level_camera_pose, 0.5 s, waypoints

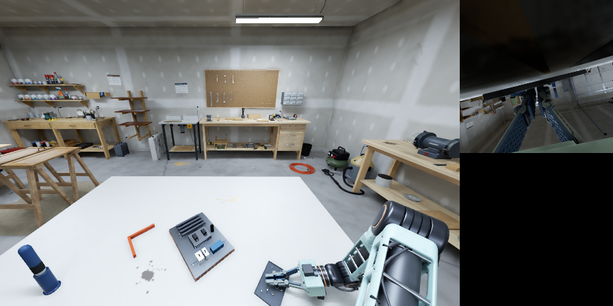R 164 700 380, -94 31 11, -11 0 -99, 6. Base. Camera 721, 0 37 93, 100 0 0
R541675345406531511489500401006 B500500500

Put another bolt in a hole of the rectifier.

R531657351413548510506531405000
